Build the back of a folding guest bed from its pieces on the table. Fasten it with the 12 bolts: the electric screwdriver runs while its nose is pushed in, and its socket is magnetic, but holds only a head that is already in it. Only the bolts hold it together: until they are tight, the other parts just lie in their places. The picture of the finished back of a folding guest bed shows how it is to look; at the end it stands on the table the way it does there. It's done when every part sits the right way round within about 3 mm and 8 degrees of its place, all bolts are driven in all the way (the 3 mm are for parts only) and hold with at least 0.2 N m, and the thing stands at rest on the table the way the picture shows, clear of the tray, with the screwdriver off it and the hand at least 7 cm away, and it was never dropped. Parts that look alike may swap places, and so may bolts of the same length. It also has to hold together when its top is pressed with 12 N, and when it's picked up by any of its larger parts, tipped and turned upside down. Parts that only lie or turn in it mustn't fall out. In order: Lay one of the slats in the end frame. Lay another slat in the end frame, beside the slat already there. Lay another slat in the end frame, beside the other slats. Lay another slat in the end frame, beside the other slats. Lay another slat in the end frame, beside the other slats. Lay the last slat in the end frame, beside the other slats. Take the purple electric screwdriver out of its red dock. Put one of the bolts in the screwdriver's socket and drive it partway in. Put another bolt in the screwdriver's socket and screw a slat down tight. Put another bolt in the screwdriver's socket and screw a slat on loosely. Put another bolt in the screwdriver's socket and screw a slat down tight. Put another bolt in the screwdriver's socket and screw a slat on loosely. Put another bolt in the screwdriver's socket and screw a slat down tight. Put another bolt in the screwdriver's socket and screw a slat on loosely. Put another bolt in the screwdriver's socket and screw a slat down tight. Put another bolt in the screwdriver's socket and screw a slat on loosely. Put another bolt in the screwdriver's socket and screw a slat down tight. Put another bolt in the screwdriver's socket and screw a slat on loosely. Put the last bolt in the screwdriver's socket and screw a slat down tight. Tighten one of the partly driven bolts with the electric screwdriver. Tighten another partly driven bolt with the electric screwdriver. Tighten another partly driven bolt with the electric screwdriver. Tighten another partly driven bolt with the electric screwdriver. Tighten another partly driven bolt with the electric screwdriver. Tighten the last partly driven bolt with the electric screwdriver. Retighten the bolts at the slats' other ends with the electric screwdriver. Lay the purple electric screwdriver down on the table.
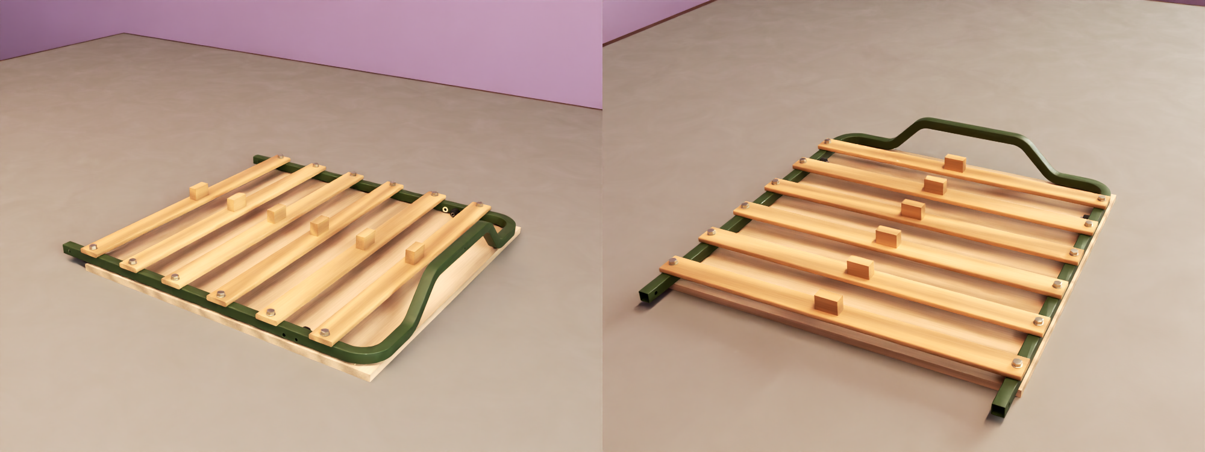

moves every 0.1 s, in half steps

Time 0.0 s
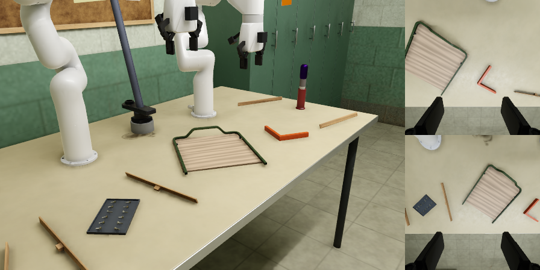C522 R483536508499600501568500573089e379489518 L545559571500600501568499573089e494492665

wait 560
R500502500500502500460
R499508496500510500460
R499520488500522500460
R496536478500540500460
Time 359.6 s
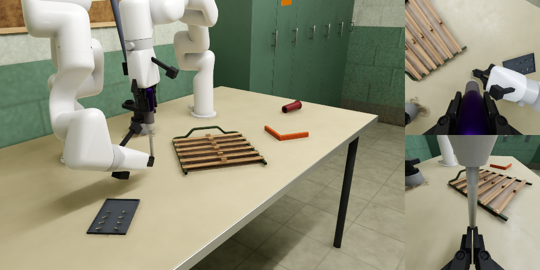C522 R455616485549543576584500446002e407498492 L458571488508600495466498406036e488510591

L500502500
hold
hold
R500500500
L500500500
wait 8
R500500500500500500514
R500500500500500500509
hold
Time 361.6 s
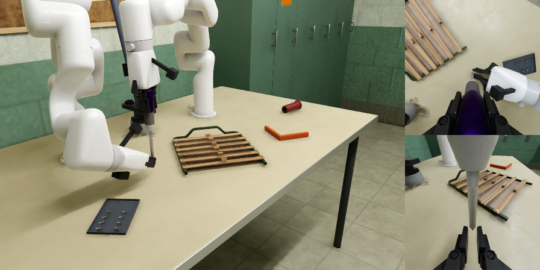C522 R455616485549543576584500446015e407498492 L458572488508600495466498406036e488510591

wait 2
R498498497
R495494491 L498494501
R490490480500502503500 L500488503
R487488470499502508500 L504480505
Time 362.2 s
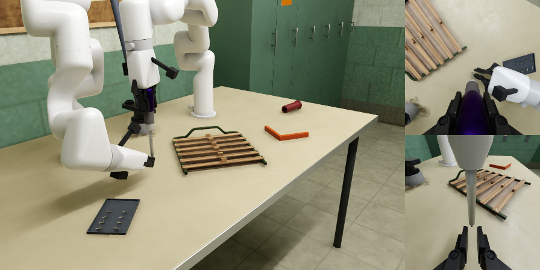C522 R454615483549544575584500446015e407498492 L458571488508600495466498406036e488510591

R482488453494506522500 L517480515500504500500
R480492442491510537494 L534486527500510500500
R483498432486518554500 L552500544501516502500
R486506427482522565500 L561510556501520502500
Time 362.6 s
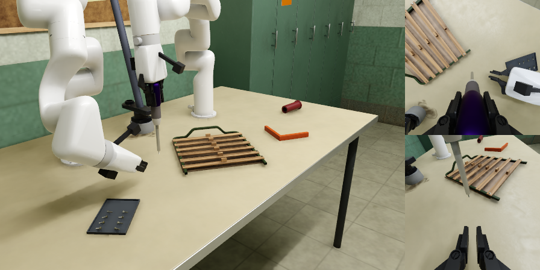C522 R449613472542559569577518439008e404495496 L464569493508600495460498409036e491503598

R487506419477528568500 L568520558500522500500
R487506424474532568500 L560526552500520500500
R490506422470538566500 L546532540500514500500
R490506422466540564500 L531530524500508500500
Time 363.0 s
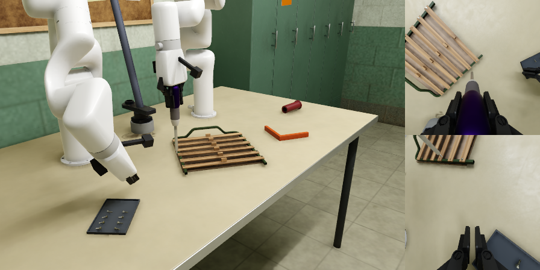C522 R446614455520584550545537419008e404494500 L477574504507600493447498415036e496496610

R489504420464542561500 L516524511
R490500422461542558500 L507514502
R488502426459542555500 L502504499
R488506433458538547500e541512507
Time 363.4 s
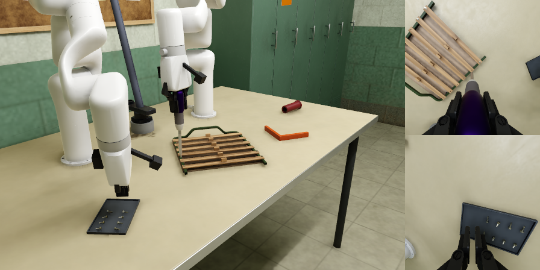C522 R444614439492597524503524403008e408495501 L479578505507600493446498416036e496495611

R488514449466530534500
R487520464473522524500
R490520480485512514500
R496518495495504506500
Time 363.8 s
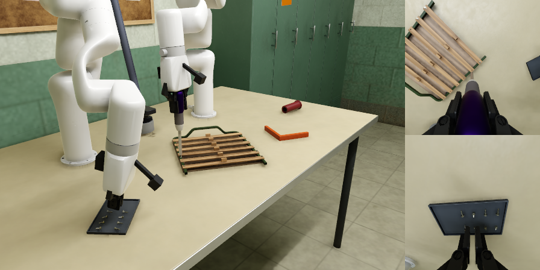C522 R442618431477597509483505402008e415497501 L479578505507600493446498416036e496495611

R496510498
hold
hold
hold
hold
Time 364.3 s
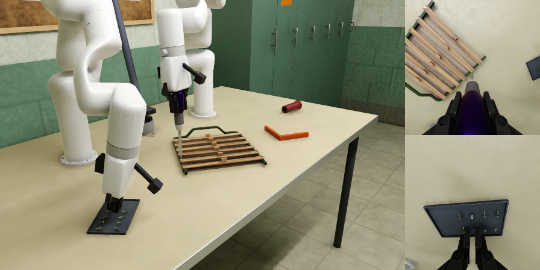C522 R441619431476597508483504402008e416498501 L479578505507600493446498416036e496495611

hold
hold
hold
hold
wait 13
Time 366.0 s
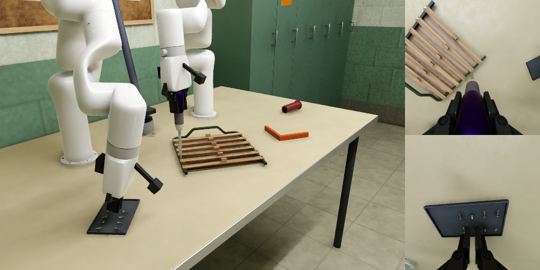C522 R441619431476597508483504402008e416498501 L479578505507600493446498416036e496495611

hold
hold
hold
hold
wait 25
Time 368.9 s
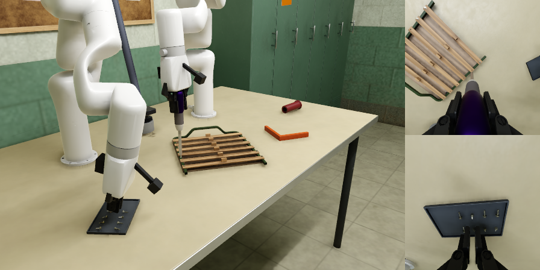C522 R441619431476597508483504402008e416498501 L479578505507600493446498416036e496495611

hold
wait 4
L502498499
L503500498
L504504499
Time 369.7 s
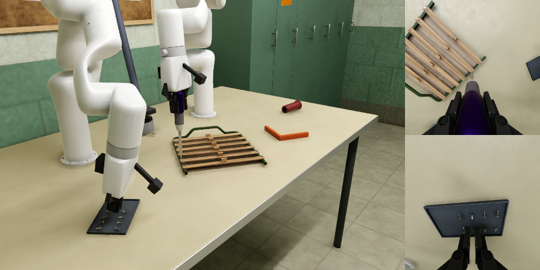C522 R441619431476597508483504402008e416498501 L479578505507600493446498416036e496495611

L504506499
L504506499
L503506500
L501506502
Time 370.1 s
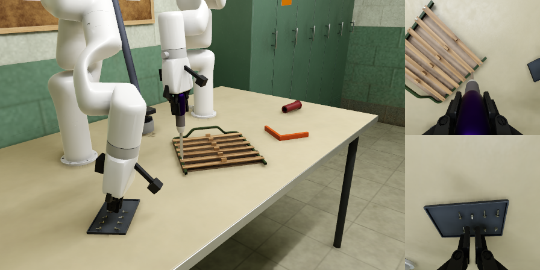C522 R441619431476597508483504402008e416498501 L480580505507600493446498416036e497495611

L500504500
hold
L500500500
hold
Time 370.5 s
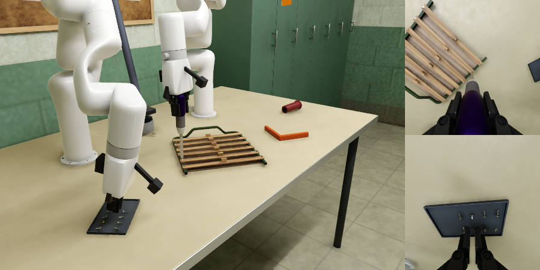C522 R441619431476597508483504402008e416498501 L480581505507600493446498416036e497496610

hold
L500498500
hold
hold
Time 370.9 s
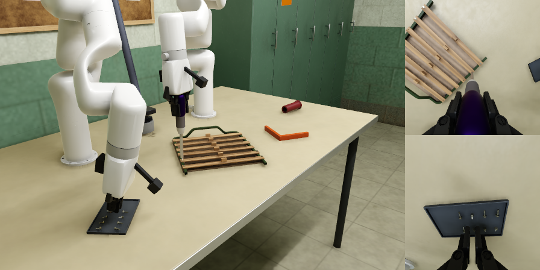C522 R441619431476597508483504402008e416498501 L480581505507600493446498416036e497496610

hold
hold
hold
L500500500
L499500498
